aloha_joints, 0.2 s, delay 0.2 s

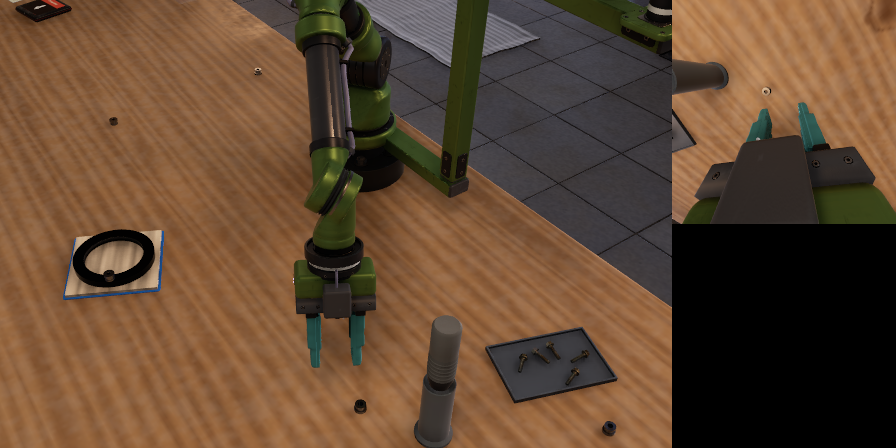R joints -35 37 21 92 -28 47 -10, 326 404 74, 13 21 -97, 87 -50 1, 40. Camera 685 932 802, -44 -64 -63, -83 56 0
[-0.618, 0.653, 0.361, 1.597, -0.496, 0.816, -0.180, 0.43]

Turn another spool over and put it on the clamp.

[-0.722, 0.739, 0.327, 1.532, -0.525, 0.787, -0.083, 0.43]
